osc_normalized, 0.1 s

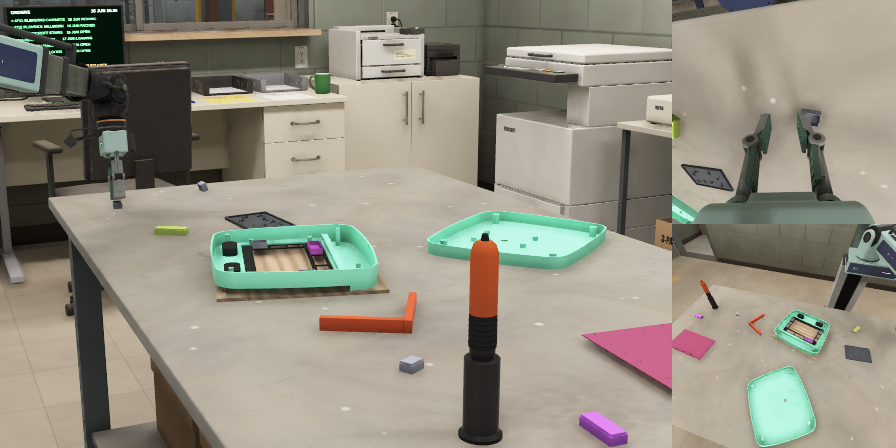R 466 290 41, -2 -23 -97, 2 97 -23, 34. Base. Camera 70 -1856 473, 38 89 -23, 92 -40 -1

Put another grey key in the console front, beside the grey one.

[0.001, 0.011, -0.001, 0.022, 0.029, 0.177, 0.30, 0.000, 0.000, 0.000]
